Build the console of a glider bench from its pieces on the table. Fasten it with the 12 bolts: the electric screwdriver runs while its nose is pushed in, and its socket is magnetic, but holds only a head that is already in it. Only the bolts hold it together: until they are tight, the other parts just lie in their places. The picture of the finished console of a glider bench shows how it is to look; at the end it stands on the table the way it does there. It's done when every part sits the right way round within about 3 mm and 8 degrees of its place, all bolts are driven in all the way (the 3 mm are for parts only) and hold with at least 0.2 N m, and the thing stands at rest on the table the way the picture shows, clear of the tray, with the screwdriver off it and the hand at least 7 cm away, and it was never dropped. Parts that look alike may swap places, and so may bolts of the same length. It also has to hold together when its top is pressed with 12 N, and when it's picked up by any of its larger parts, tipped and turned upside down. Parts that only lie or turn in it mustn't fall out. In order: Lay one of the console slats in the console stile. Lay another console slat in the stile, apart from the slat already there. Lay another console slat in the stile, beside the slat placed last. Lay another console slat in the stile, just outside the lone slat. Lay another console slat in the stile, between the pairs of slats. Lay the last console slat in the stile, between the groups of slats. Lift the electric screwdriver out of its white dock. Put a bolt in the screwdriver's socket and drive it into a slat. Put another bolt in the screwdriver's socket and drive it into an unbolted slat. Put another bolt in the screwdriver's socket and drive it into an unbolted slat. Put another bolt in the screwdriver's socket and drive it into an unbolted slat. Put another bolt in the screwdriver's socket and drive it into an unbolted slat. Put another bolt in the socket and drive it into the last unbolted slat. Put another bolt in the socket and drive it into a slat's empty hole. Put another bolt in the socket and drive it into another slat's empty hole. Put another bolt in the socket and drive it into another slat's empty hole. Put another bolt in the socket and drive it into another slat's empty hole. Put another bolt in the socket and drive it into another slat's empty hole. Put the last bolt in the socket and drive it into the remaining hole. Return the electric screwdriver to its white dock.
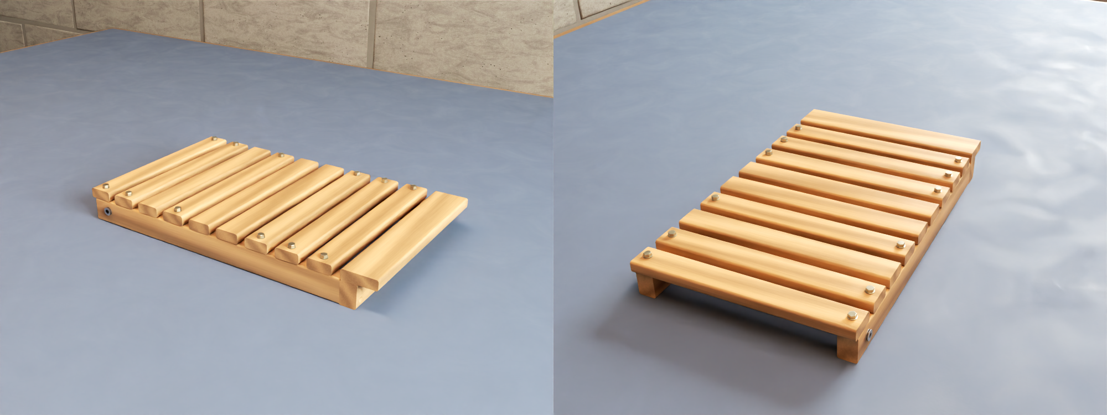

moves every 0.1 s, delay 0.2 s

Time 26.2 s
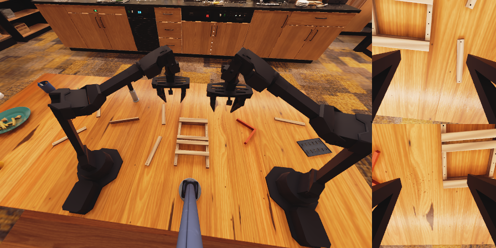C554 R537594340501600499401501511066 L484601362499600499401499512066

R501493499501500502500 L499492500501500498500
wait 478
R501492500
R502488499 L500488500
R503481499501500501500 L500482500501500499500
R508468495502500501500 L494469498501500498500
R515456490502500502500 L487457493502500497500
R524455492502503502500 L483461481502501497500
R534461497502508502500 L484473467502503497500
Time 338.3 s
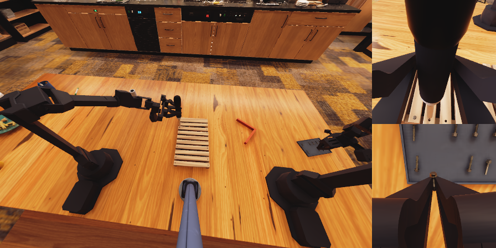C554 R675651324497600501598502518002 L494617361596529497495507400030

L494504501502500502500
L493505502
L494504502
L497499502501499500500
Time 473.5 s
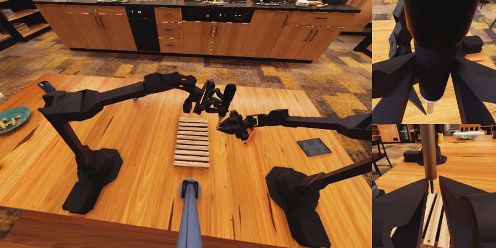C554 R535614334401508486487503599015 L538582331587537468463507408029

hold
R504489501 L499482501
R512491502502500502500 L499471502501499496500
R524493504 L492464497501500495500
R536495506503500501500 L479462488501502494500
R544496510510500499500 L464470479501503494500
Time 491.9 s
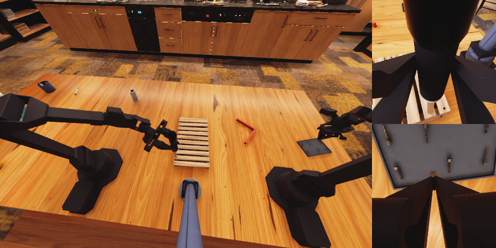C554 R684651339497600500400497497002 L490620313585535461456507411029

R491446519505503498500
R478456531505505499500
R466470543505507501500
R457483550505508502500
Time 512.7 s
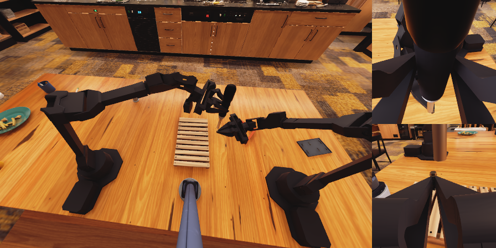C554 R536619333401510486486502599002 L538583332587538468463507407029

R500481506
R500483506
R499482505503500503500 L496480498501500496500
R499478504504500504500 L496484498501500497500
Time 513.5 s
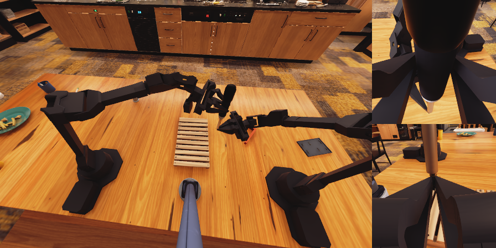C554 R536616335401509486487503599002 L538583332587538468463507407029

hold
R497469502
hold
R498472503
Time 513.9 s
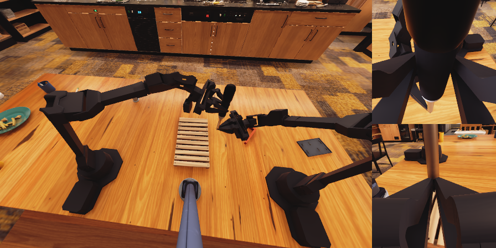C554 R535614335401508486486502599000 L538583332587539468462508408029

R499478503504501505500 L498491498500500499500
R500486502503501503500 L498487498500500497500
R500489502502501502500 L499486498
R500489502 L499486498501500497500
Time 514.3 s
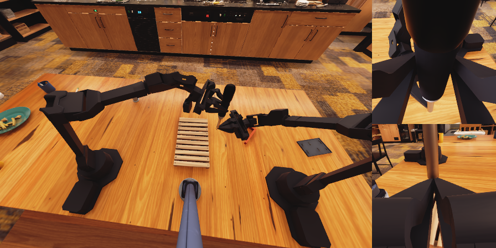C554 R535614335401508486486502599000 L538583332587539468463507408029

hold
hold
R500488501
hold
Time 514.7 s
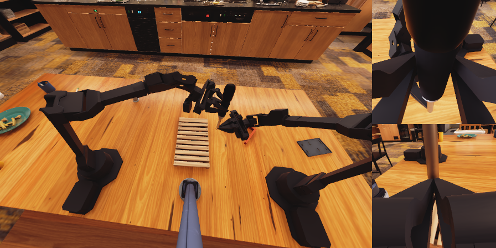C554 R535614335401509486486503599000 L538583332587538468463508408029

hold
hold
hold
hold
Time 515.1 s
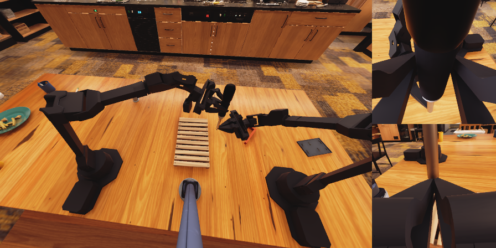C554 R535614335401509486486503599000 L538583332587538468463508408029

hold
hold
hold
hold
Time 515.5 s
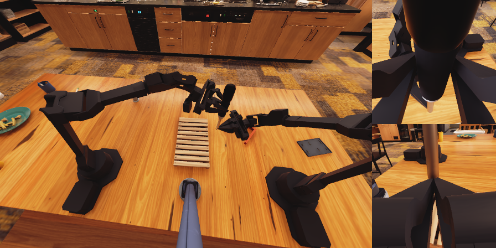C554 R535614335401509486486503599000 L538583332587538468463508408029

hold
hold
hold
hold
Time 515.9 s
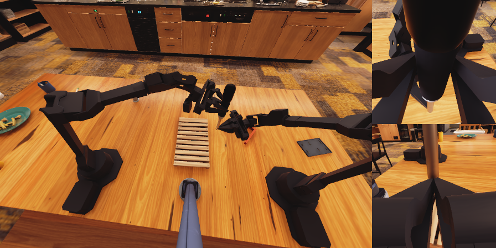C554 R535614335401509486486503599000 L538583332587538468463508408029

hold
hold
hold
hold
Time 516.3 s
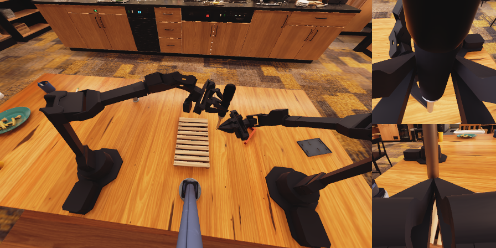C554 R535614335401509486486503599000 L538583332587538468463508408029

hold
hold
hold
hold
hold
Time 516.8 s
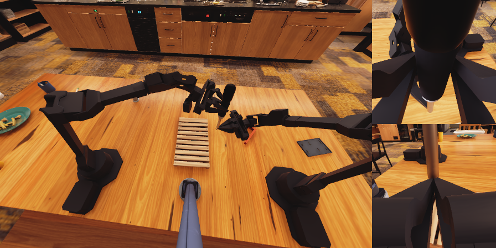C554 R535614335401509486486503599000 L538583332587538468463508408029

hold
hold
hold
hold
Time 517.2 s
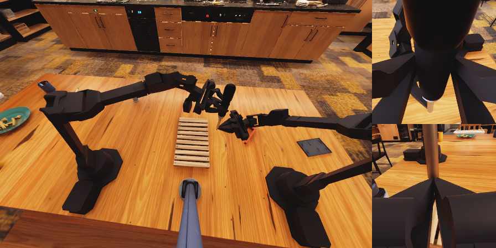C554 R535614335401509486486503599000 L538583332587538468463508408029

hold
hold
hold
hold
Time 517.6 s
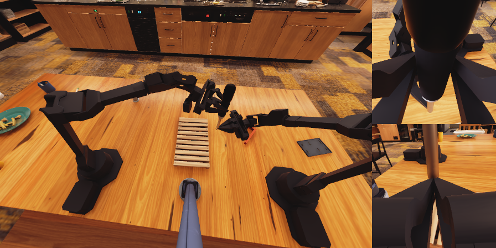C554 R535614335401509486486503599000 L538583332587538468463508408029

hold
hold
hold
hold
hold
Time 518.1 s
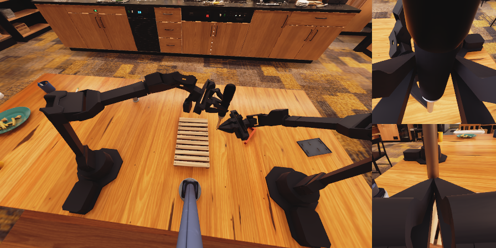C554 R535614335401509486486503599000 L538583332587538468463508408029

hold
hold
hold
hold
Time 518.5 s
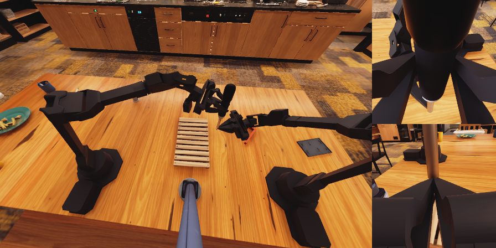C554 R535614335401509486486503599000 L538583332587538468463508408029

hold
hold
hold
hold
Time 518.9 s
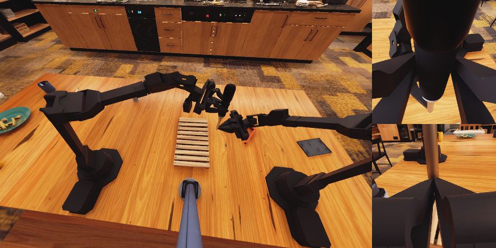C554 R535614335401509486486503599000 L538583332587538468463508408029

hold
hold
hold
hold
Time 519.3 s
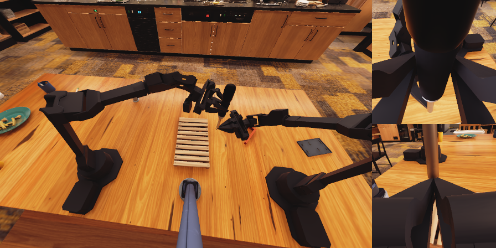C554 R535614335401509486486503599000 L538583332587538468463508408029

hold
hold
hold
hold
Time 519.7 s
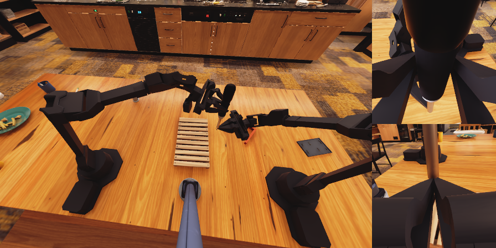C554 R535614335401509486486503599000 L538583332587538468463508408029

hold
hold
hold
hold
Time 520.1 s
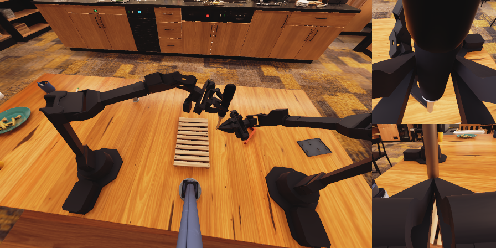C554 R535614335401509486486503599000 L538583332587538468463508408029

R500488501502501503514
hold
hold
hold
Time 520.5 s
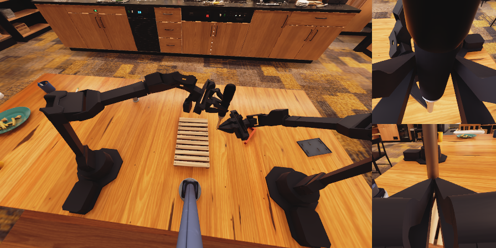C554 R535614335401509486487503599004 L538583332587538468463507408029

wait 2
R504489500502500502500 L498482502
R512491500 L498474502501500496500
R523492501502499501500 L493467498
R534494503 L483462487501502494500
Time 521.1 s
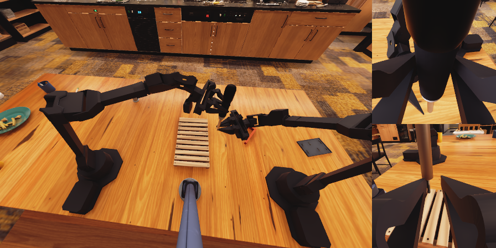C554 R535614335401508487487503599014 L538583331586538468462507408029

R542495508507499499500 L471465476501504494500
R546497517518500496500 L459471465502506493500
R548500524528500493500 L453480458501507493500
R548502527535499490500 L450493455500507494500
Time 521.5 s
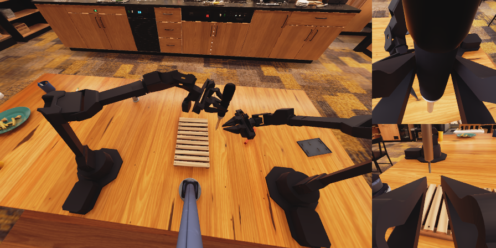C554 R544615336401509486486502599014 L535581330586539467461507408029

R549503529537499487500 L449502457499505495500
R551503528538498485500 L447506460499504496500
R554503528537498483500 L447509463499504496500
R557504526537497481500 L448513466499503496500
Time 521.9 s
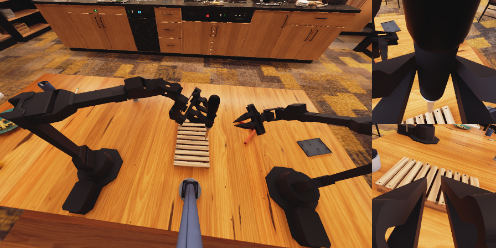C554 R559618344403523490484473595014 L522584318583538460454508412029

R561505524536496479500 L449517470499503496500
R564506522534495477500 L450522473499502497500
R567505520532494476500 L456527479498501497500
R569505518530494475500 L467532488498500498500
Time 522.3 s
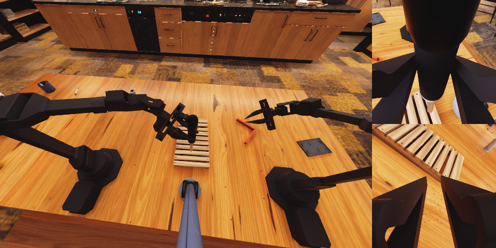C554 R577622351410543500473444578014 L506593307581538456449508414029

R570504515527493474500 L478532497
R571504512524493474500 L486525503
R571503509522492474500 L491515506497498497500
R573503506519492474500 L494509505
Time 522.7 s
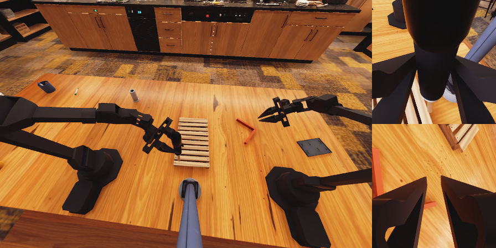C554 R598626356424564510451433555014 L494607302580539454447508416029

R574504503516492474500 L496505503
R574505500513491475500 L498502502
R574505496510491475503 L499499502
R573505492507490476500 L500498501
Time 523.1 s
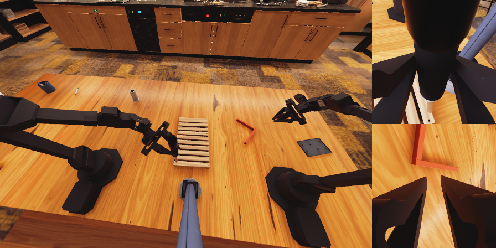C554 R620630358442579517429440537014 L491613304581537454448507415029

R573506489504490477500
R573508486502490478500
R572508484501490479500 L501493501
R570509481500490480500 L502490501500500498500
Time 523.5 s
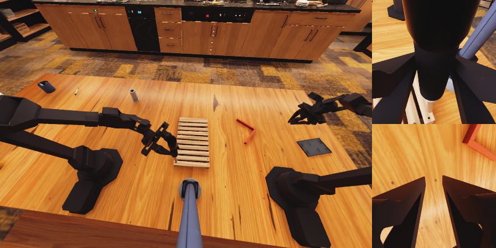C554 R642633354461590518412458523017 L490614304581537454448507415029

R568510478498489481500 L502488500501500497500
R566511475496489481500
R565513472495489482500
R564515470494489484500
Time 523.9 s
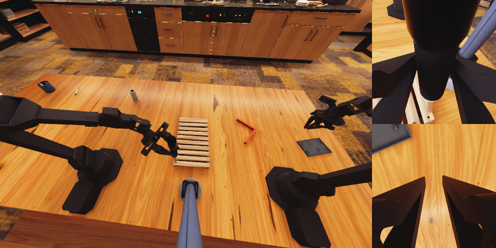C554 R664637348479597514403477512017 L490615304580538454448506415029

R555521470494491487500
R538531473495494491500
R520536479
R506535484
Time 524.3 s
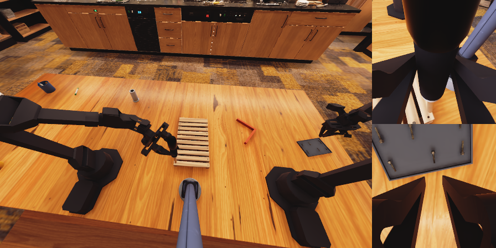C554 R682643338494600505400494500017 L490615304580538454448506415029

R502527489
R501519492500500499500
R501514494
R501510496
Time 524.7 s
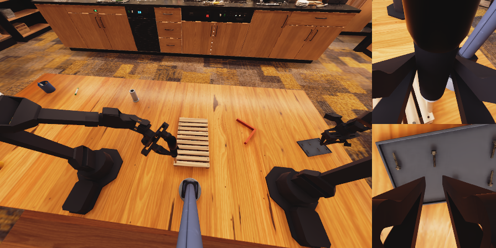C554 R687654332498600502400498498017 L490615304580538454448506415029

R502506497
R502504498
hold
hold
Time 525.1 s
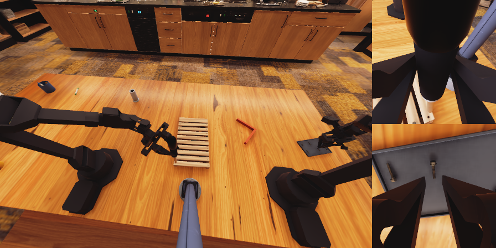C554 R687658330498600502400498498017 L490615304580538454448506415029

R502498501
R503496502501500498500
R504494503
hold
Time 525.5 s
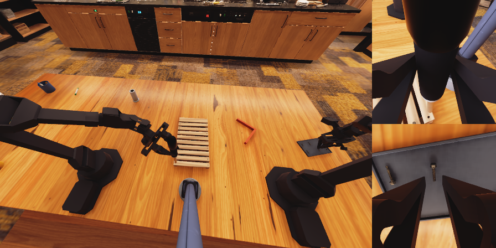C554 R687659330498600502400498498017 L490615304580538454448506415029

hold
hold
hold
hold
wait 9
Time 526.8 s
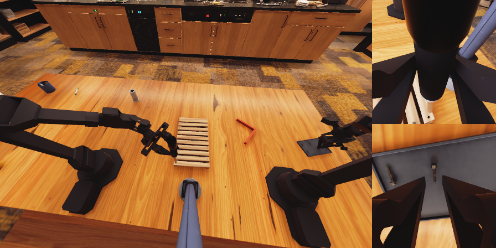C554 R687659330498600502400498498017 L490615304580538454448506415029

hold
hold
hold
hold
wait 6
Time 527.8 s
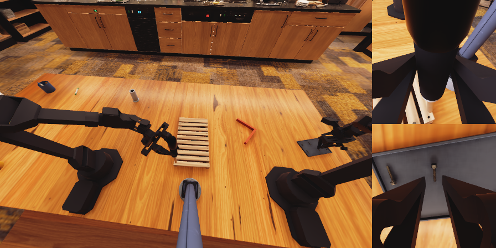C554 R687659330498600502400498498017 L490615304581538454448507415029

hold
hold
hold
hold
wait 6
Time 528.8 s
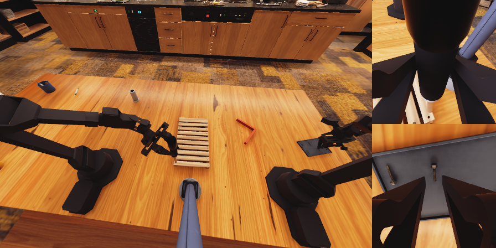C554 R687659330498600502400498498017 L490615304581538454448507415029

hold
hold
hold
hold
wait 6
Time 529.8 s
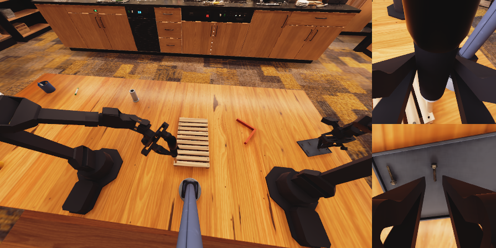C554 R687659330498600502400498498017 L490614304581538454448507415029

hold
hold
hold
hold
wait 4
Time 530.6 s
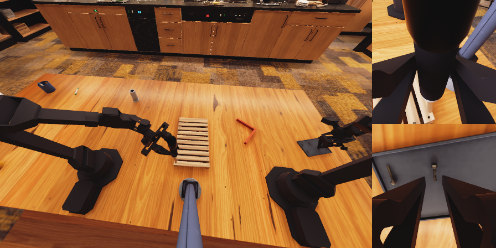C554 R687659330498600502400498498017 L490614304581538454448507415029

hold
hold
hold
hold
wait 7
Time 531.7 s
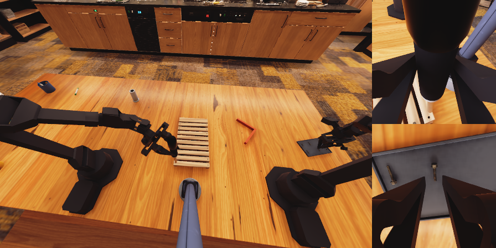C554 R687659330498600502400498498017 L490614304581538454448507415029

hold
hold
hold
hold
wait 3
